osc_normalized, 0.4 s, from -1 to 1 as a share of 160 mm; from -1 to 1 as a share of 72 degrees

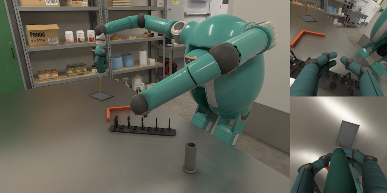R 456 -515 948, 15 11 -98, -80 -57 -18, 26, tips 0 -22 145, 12 21 146, -12 21 146. L 438 -9 864, -53 -71 -47, -85 48 23, 8, tips 0 13 146, 12 -12 147, -12 -13 147. Base. Camera 889 732 1259, -48 -80 -36, -85 52 -2

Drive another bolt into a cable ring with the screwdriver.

[0.000, -0.058, 0.012, 0.104, 0.007, -0.384, 0.82, 0.000, 0.000, 0.000, 0.000, 0.000, 0.000, 0.000, 0.000, 0.000, 0.000, 0.000, 0.000, 0.000, 0.000, 0.000, 0.86, 0.000, 0.000, 0.000, 0.000, 0.000, 0.000, 0.000, 0.000, 0.000, 0.000, 0.000, 0.000]
